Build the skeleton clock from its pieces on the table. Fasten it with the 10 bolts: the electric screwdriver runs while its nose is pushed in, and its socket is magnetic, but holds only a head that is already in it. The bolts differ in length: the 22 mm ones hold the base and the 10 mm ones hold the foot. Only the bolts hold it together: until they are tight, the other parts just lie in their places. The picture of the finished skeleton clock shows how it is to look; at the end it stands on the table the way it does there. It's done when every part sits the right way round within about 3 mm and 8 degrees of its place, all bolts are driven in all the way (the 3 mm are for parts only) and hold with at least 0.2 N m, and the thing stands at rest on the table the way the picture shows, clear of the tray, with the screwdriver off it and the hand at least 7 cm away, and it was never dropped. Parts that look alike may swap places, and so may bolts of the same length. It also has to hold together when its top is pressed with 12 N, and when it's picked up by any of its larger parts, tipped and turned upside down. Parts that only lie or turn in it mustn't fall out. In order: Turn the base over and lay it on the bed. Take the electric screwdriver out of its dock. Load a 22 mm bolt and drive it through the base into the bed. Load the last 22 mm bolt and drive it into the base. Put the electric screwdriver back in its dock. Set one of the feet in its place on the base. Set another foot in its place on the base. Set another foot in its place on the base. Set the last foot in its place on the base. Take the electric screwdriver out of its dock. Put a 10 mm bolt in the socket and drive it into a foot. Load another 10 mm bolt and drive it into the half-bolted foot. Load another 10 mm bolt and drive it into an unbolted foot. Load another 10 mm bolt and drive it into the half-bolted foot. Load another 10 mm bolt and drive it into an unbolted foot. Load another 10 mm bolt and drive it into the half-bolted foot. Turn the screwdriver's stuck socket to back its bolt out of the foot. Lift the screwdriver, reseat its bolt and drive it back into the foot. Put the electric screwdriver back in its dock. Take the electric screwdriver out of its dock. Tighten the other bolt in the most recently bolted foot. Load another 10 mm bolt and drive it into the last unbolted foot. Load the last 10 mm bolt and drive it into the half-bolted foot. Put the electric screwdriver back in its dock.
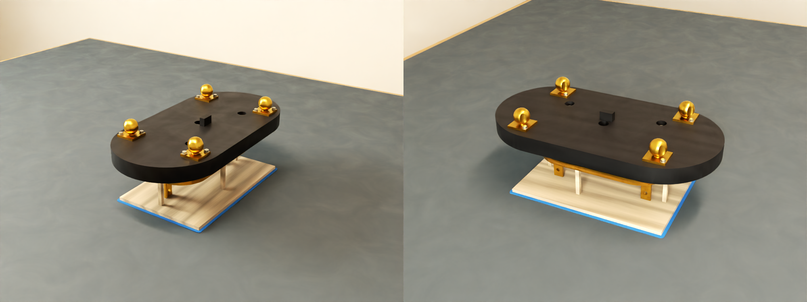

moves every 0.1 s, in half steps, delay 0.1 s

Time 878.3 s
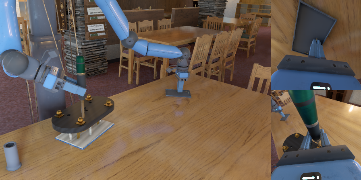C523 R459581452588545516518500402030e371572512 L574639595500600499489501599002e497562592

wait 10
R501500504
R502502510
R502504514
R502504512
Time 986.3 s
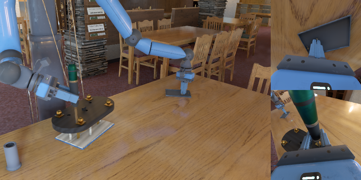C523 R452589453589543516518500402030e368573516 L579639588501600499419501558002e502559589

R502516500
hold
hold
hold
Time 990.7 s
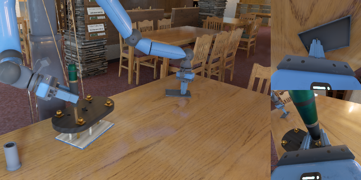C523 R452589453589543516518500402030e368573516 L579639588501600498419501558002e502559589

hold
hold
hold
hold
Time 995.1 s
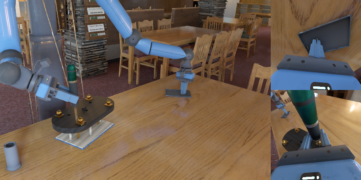C523 R451589453589542517519501402030e368573515 L579639588501600499419501558002e502559589

hold
R509516503
hold
hold
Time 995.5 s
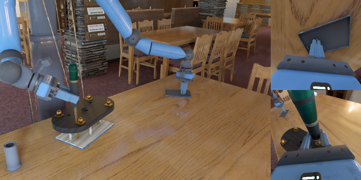C523 R452589453588545516518499402030e368573516 L579639588500600498418501558002e502559589

hold
R502516498
hold
L502506500
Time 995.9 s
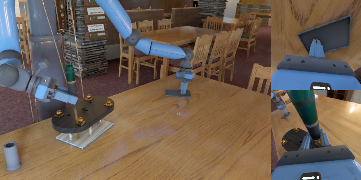C523 R451589452589542516518500402030e368573515 L579639588501600499419501558002e502559589

hold
hold
hold
hold
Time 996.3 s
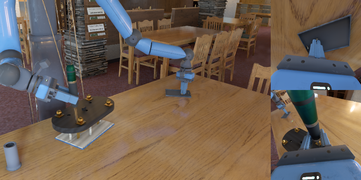C523 R451590453589542518519501402030e368573515 L579639588501600499419501558002e502559589

hold
hold
hold
hold
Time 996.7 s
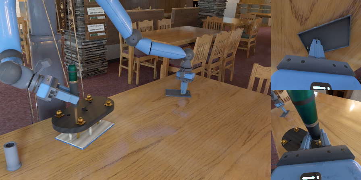C523 R452590453588544517518501402030e368573515 L579639588500600498419501558002e502559589

hold
hold
hold
hold
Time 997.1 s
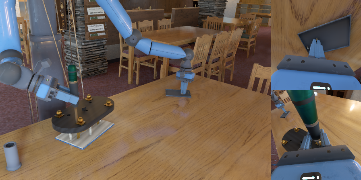C523 R452590453588544516518501402030e368573515 L579639588500600498419501558002e502559589

hold
hold
hold
hold
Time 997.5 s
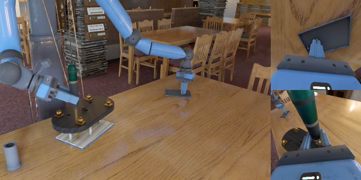C523 R452590453588544516518501402030e368573515 L579639588501600498419501558002e502559589

hold
hold
hold
hold
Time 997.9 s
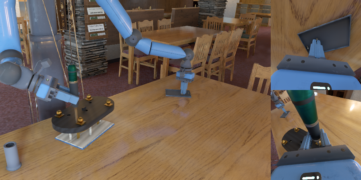C523 R452590453588544516518501402030e368573515 L579639588501600498419501558002e502559589

hold
hold
hold
hold
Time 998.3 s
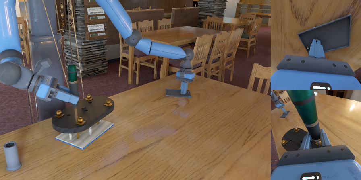C523 R452590453588544516518501402030e368573515 L579639588501600498419501558002e502559589

hold
hold
hold
hold
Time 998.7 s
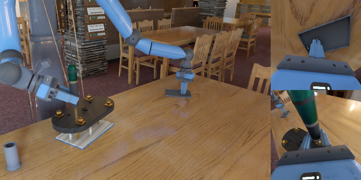C523 R452590453588544516518501402030e368573515 L579639588501600498419501558002e502559589

hold
hold
hold
hold
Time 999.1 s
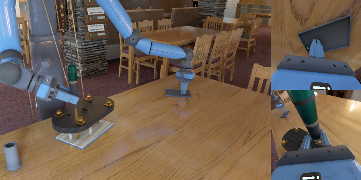C523 R452590453588544516518501402030e368573515 L579639588501600498419501558002e502559589

hold
hold
hold
hold
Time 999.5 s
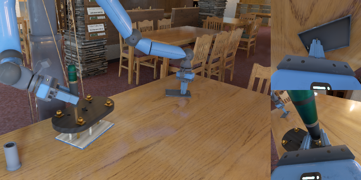C523 R452590453588544516518501402030e368573515 L579639588501600498419501558002e502559589

hold
hold
hold
hold
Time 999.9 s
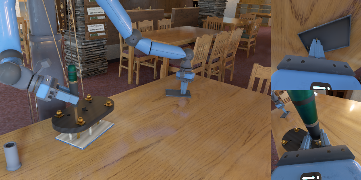C523 R452590453588544516518501402030e368573516 L579639588501600498419501558002e502559589

hold
hold
hold
hold
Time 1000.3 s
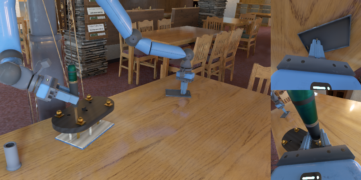C523 R452590453588544516518501402030e368573516 L579639588501600498419501558002e502559589

hold
hold
hold
hold
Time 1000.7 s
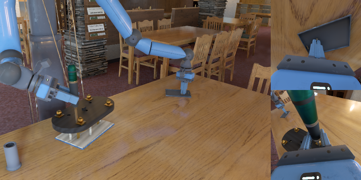C523 R452590453588544516518501402030e368573516 L579639588501600498419501558002e502559589

hold
hold
hold
hold
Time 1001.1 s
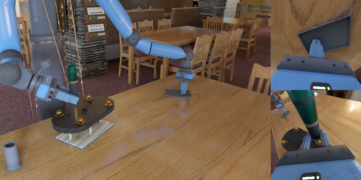C523 R452590453588544516518501402030e368573516 L579639588501600498419501558002e502559589

hold
hold
hold
hold
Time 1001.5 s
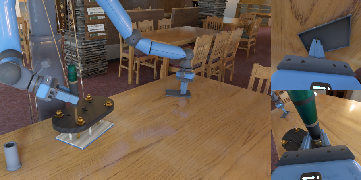C523 R452590453588544516518501402030e368573516 L579639588501600498419501558002e502559589

hold
hold
hold
hold
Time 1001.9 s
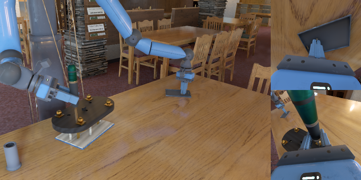C523 R452590453588544516518501402030e368573516 L579639588501600498419501558002e502559589

hold
hold
hold
hold
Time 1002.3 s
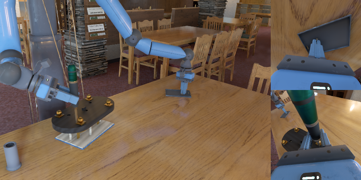C523 R452590453588544516518501402030e368573516 L579639588501600498419501558002e502559589

hold
hold
hold
hold
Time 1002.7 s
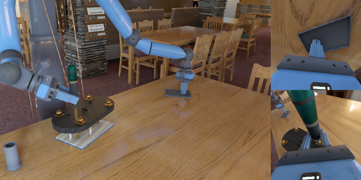C523 R452590453588544516518501402030e368573515 L579639588501600498419501558002e502559589

hold
hold
hold
hold
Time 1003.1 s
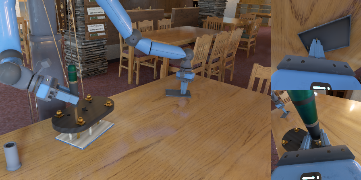C523 R452590453588544516518501402030e368573515 L579639588501600498419501558002e502559589

hold
hold
hold
hold
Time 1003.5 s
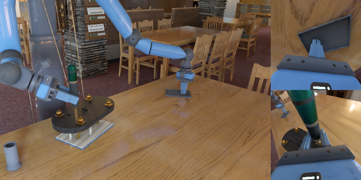C523 R452590453588544517518501402030e368573515 L579639588501600498419501558002e502559589

hold
hold
hold
hold
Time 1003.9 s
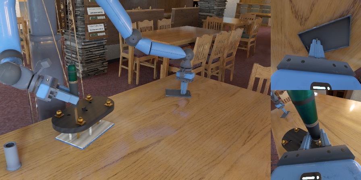C523 R452590453588544516518501402030e368573515 L579639588501600498419501558002e502559589

hold
hold
hold
hold
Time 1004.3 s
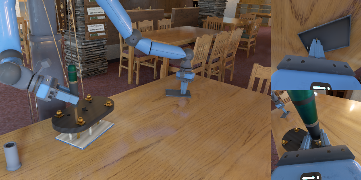C523 R452590453588544516518501402030e368573515 L579639588501600498419501558002e502559589

hold
hold
hold
hold
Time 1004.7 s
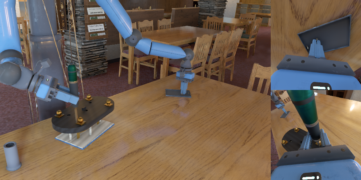C523 R452590453588544516518501402030e368573515 L579639588501600499419501558002e502559589

hold
hold
hold
hold
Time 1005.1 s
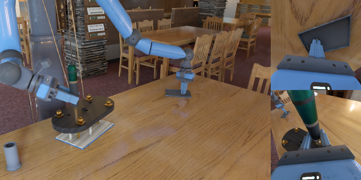C523 R452590453588544516518501402030e368573515 L579639588501600499419501558002e502559589

hold
hold
hold
hold
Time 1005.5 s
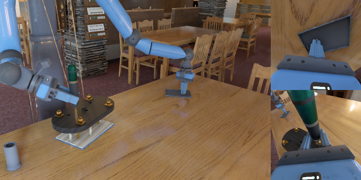C523 R452590453588544517518501402030e368573515 L579639588501600499419501558002e502559589

hold
hold
R502510498
R502504498
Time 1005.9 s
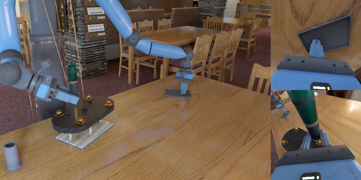C523 R452590453588544517518501402030e368573515 L579639588501600499419501558002e502559589

R502498498
R502492498
R502488498
R502486498
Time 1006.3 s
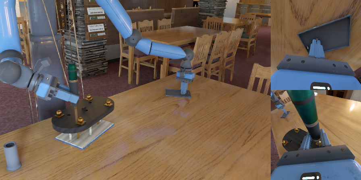C523 R452589453588544516518502402030e368573515 L579639588500600499418501558002e502559589

R502480498
hold
hold
hold
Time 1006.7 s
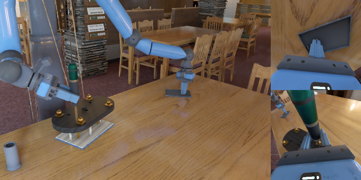C523 R452588453588545517518502402030e368573516 L579639588500600499418501558002e502559589

hold
hold
hold
hold
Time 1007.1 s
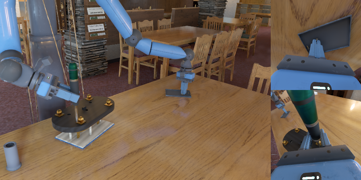C523 R452588453588545517518502402030e368573515 L579639588500600499418501558002e502559589

hold
hold
hold
hold
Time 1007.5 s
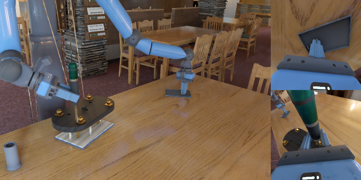C523 R452588453588545517518502402030e368573515 L579639588500600499418501558002e502559589

hold
hold
hold
hold
